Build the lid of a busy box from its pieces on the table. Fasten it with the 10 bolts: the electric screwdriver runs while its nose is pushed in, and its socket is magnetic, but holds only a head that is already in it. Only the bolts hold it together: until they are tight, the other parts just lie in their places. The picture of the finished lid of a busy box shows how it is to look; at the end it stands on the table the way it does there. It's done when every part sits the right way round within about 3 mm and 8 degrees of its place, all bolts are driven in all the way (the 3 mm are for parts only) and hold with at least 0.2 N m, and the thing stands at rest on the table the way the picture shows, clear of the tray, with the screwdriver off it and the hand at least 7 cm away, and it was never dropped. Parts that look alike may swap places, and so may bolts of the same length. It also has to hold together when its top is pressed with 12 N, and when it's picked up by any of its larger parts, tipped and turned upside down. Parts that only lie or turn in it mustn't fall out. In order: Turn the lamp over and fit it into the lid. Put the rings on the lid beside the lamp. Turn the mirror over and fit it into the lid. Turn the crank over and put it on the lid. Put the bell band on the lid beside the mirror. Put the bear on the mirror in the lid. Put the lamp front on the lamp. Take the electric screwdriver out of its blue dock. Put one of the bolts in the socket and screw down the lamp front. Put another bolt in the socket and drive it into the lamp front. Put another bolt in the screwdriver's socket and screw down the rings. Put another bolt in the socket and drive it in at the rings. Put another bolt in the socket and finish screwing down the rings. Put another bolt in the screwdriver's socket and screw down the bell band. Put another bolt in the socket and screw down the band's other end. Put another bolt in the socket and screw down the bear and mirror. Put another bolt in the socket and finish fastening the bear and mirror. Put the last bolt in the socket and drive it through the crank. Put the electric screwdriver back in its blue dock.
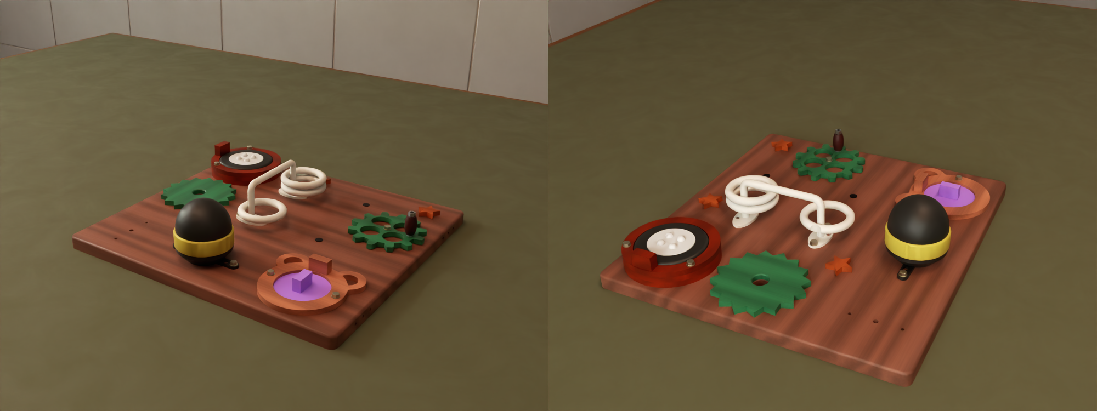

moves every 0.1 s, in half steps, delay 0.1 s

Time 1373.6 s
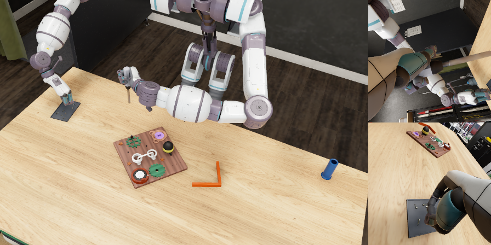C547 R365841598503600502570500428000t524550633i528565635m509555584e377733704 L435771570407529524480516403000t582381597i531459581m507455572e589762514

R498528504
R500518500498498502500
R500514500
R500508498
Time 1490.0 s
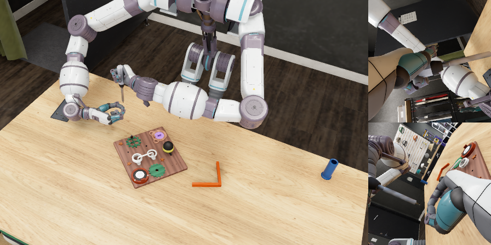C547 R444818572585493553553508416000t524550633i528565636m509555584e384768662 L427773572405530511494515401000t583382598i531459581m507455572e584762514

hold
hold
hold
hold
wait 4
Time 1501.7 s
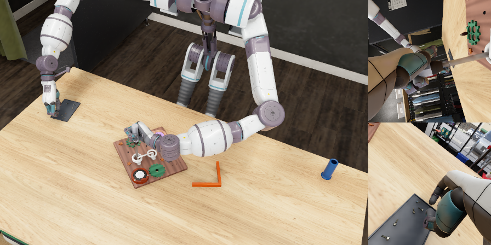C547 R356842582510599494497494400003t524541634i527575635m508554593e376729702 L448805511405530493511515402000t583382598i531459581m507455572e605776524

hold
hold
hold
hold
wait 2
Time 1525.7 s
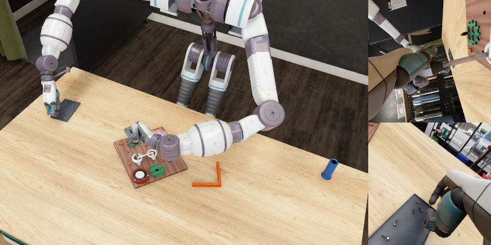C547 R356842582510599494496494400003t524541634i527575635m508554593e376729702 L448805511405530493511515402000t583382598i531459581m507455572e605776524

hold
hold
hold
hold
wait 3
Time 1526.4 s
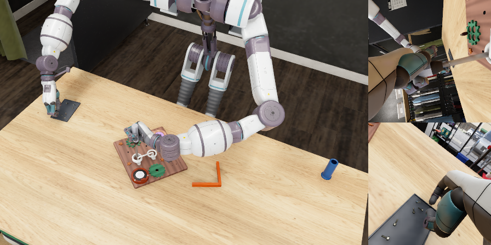C547 R356842582510599494496494400003t524541634i527575635m508554593e376729702 L448805511405530493511515402000t583382598i531459581m507455572e605776524

hold
hold
hold
hold
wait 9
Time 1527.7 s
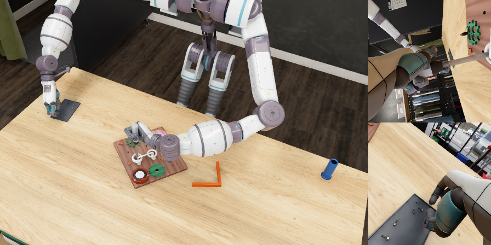C547 R356842582510599494497494400003t524541634i527575635m508554593e376729702 L448805511405530493511515402000t583382598i531459581m507455572e605776524

hold
hold
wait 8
R504504500 L500502500
R510508500 L502504500
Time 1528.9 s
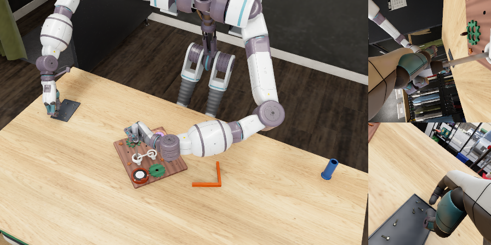C547 R356842582510599494496494400003t524541634i527575635m508554593e376729702 L448805511405530493511515402000t583382598i531459581m507455572e605776524

R518516501 L502510498
R520522501500502500500 L500514498
R518524501 L500514500
R512522500 L498508500
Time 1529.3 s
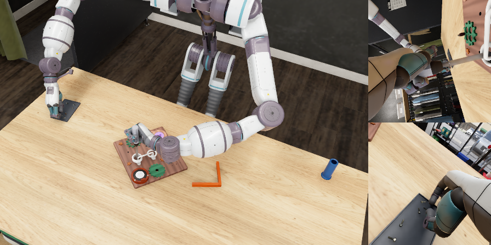C547 R359847582510599494496494400003t524541634i527575635m508554593e376730702 L448808510405530494511515402000t583382598i531459581m507455572e605777524

R506516500 L500504500498500498500
R502512500 L500502500
R500506500
R500506500
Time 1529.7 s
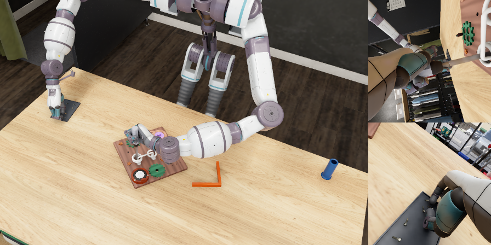C547 R360849582510599494496494400003t524542633i527575635m508554593e376732701 L448809510405530493511514402000t583382598i531459581m507455572e604777524

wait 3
Rt499499501
hold
hold
L498500500
hold
Rt499499502
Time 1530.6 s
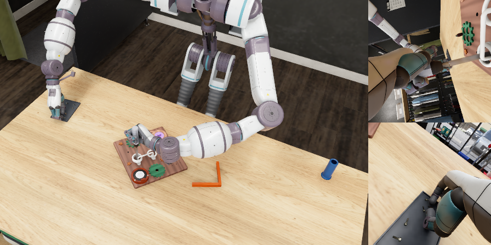C547 R360849582510599494496495400003t524542633i527575635m508554593e376732701 L448809510405530493511514402000t583382598i531459581m507455572e604777524

hold
L500502500
hold
hold
hold
Rt499498502
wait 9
Rt499498501
hold
Rt499500501i500499500
Rt500504500i500495500 L500502500
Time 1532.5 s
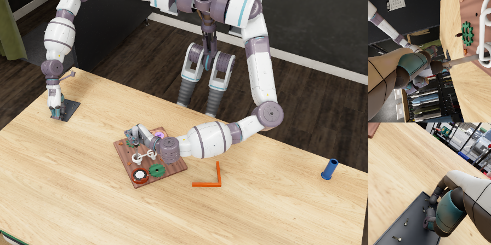C547 R360849582510599494496494400003t524541633i527575635m508554593e376732701 L448809510405530493511514402000t583382598i531459581m507455572e604777524

L500504498
Rt500504500i501495500 L500506498
Rt500503501i501495500 L500506498
Ri501495500 L500508500
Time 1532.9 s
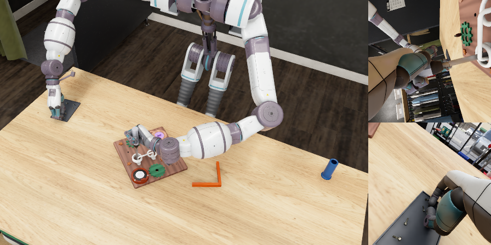C547 R360849582510599494496494400000t524546633i528569635m508554593e376732701 L448810510405530493511514402000t583382598i531459581m507455572e604777525

Rt500503501 L500508500
Rt500503500i500498500
Rt500504500
Rt500500499i500498499
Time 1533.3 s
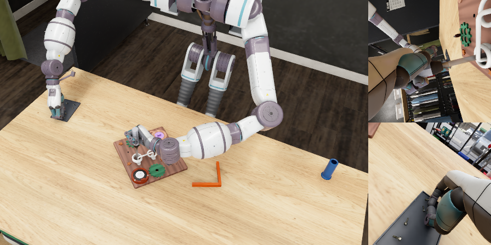C547 R360849582510599494496494400000t524549633i528566636m508554593e376732701 L448810510405531493511514402000t583382598i531458581m507455572e604777525

Rt500501499i500497499m501500497 L500506500
Rm501499496
Rm500500496 L500506500
R500500500m500500496
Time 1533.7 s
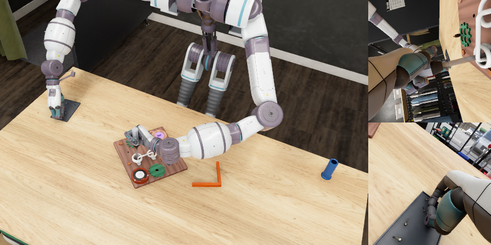C547 R360849582510599494496494400000t524548633i528565635m509554589e376732701 L448811510405531493512514402000t583382598i531458581m507455572e604777525

R500498500 L500506500
R500490498m500500497 L500506500
R502480498500498502500
R506468498498490506500
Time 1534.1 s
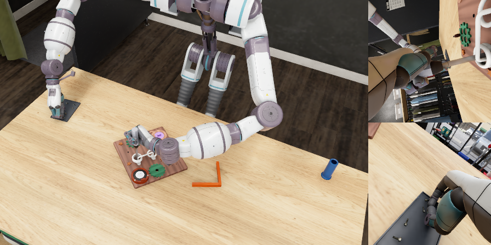C547 R360847582510599494496494400000t524548633i528565636m509554585e376731702 L448811510405531493512514402000t583382598i531458581m507455572e604777525

R512460498496482512500 L500508500
R516454499493474516500
R520452499493470518500
R520450499493468520500 L502506500
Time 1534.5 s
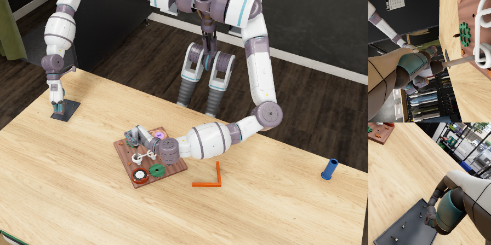C547 R363839582502600491510491401000t524548633i528565636m509554585e376727704 L448811510405532493512514402000t583382598i531458581m507455572e604777525

R520450497493468520500
R522452499491468520500 L502508500
R522454499491468518500
R526460499489470516500 L502508500
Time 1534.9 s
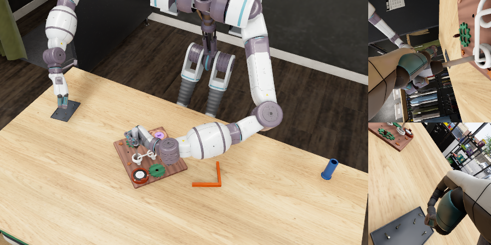C547 R367828581489598484537489408000t524548633i528565636m509554585e377720709 L448811510405532493512514402000t583382598i531458581m507455572e604777525

R528464497487470516500
R534468497486470514500 L502508500
R534470497484470511500
R538478497484470509500 L502508500
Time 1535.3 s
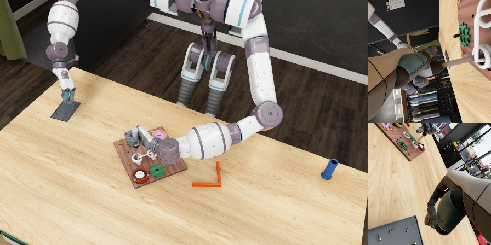C547 R372821581483595473554486417000t524548633i528565636m509554585e378717711 L448811510405531493512514402000t583382598i531458581m507455572e604777525

R542484495482468509500
R544488498480468507500 L500508500
R546492498480470505500
R548496498478470505500
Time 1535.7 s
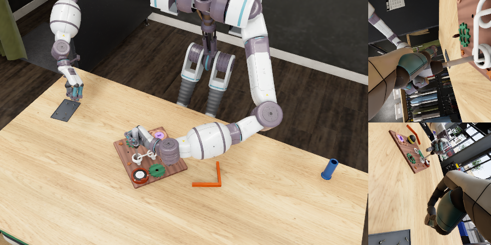C547 R381818580485589457572480433000t524548633i528565636m509554585e378715713 L448811510405531493512514402000t583382598i531458581m507455572e604778525

R550500496476468503500 L502508500
R552502496476468503500
R552502494476470503500 L500510500
R552504494476470501500
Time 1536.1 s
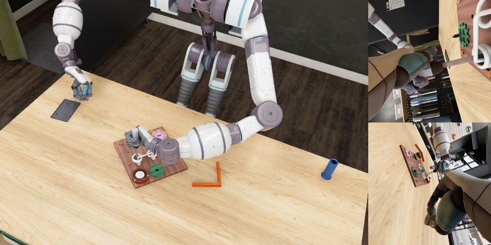C547 R394817578495579439586472457000t524548633i528565636m509554585e378716712 L448812510405531493512514402000t583382598i531458581m507455572e604778525

R552504494476470501500
R552504494476470501500 L502508500500500502500
R552502494476470503500
R552502494476468503500
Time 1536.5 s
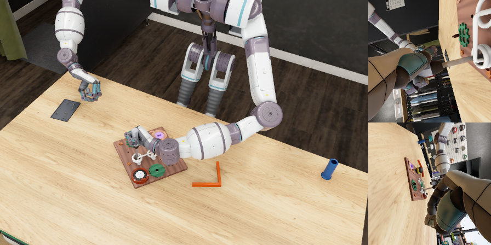C547 R405817577508567426593468481000t524548633i528565636m509554585e377721710 L448812510405532493512514402000t583382598i531458581m507455572e604778525

R554504492476468501500e493528474
R550504494476470501500
R548502492476468503500
R548504492476468503500 L500508500
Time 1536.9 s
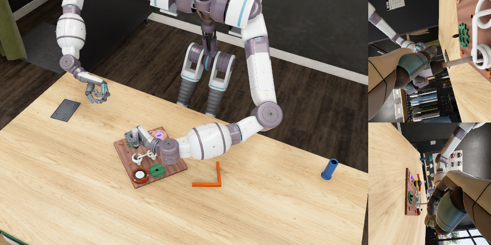C547 R416816575524554419595469508000t524548633i528565636m509554585e376727705 L448812510405531493512514402000t583382598i531458581m507455572e604778525

R550506490476470501500
R552506490476470501500
R552504490476470503500
R552502490476470503500
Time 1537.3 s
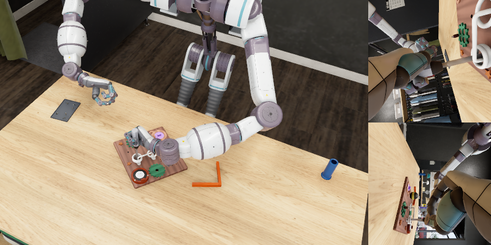C547 R428817573541540418591474533000t524548633i528565636m509554585e375735698 L448812510405532493512514402000t583382598i531458581m507455572e604778525

R550502490478470503500 L502508502
R548502490478470501500
R544502490480472501500
R536504491484478501500 L500510500
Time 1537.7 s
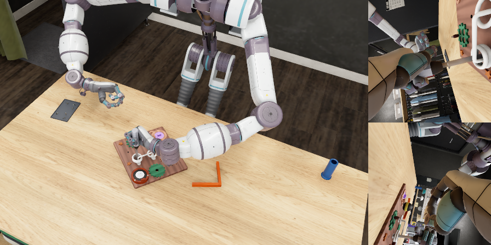C547 R438816572557527423582483554000t524548633i528565636m509554585e376742691 L448812510405531493512514402000t583382598i531458581m507455572e604778525

R528504493488484502500
R520502495492488502500
R512502496494492502500
hold
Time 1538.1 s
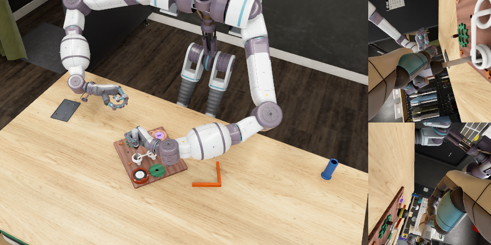C547 R443817571563523426577488562000t524548633i528565636m509554585e376745687 L448812510405532493512514402000t583382598i531458581m507455572e604778525

R502502500
R500500500
hold
hold
